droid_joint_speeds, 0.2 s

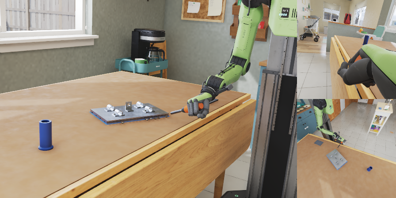R joints -19 10 103 -22 41, 458 -201 43, 49 29 -82, 84 -43 34, 0, tips 35 64 102, 20 38 68, 6 37 67, -9 34 61. Torso joints 762. Base. Camera 1667 365 466, -81 -54 -25, -57 82 5

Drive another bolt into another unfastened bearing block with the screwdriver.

[-0.04, -0.01, 0.10, -0.07, 0.00, 1.00, 0.000, 0.000, 0.000, 0.000, 0.000, 0.000, 0.000, 0.000, 0.000, 0.000, 0.000, 0.000, 0.000, 0.000, 0.000, 0.00]
